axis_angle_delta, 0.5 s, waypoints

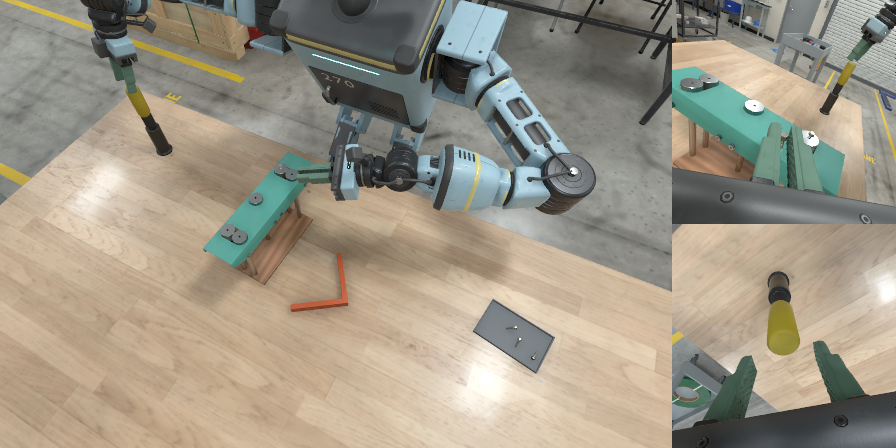R 395 -505 249, 21 -7 -98, 34 94 0, 58. L 442 34 225, 33 -92 -22, -93 -35 9, 8. Base. Camera 904 369 901, -47 -27 -84, -46 89 -2

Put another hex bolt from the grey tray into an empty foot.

right position: 0.0 0.0 -0.1; rotation: -0.18 0.98 -0.10 0.1
left position: -2.3 -4.1 -1.8; rotation: -0.37 -0.62 -0.69 7.9; gripper: 0.0
base: 0.0 0.0 0.0
